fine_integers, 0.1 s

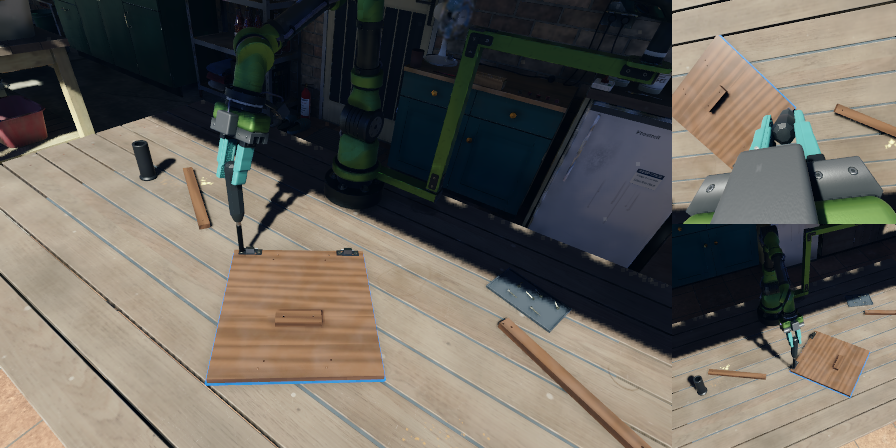R 393 -49 217, 36 1 -93, 3 -100 0, 29. Camera 792 431 593, -67 -40 -62, -57 82 8
39255,-4853,21724,-30809,-447,-5726,2899

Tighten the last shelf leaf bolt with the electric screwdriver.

39165,-4889,21726,-30842,-458,-5707,119
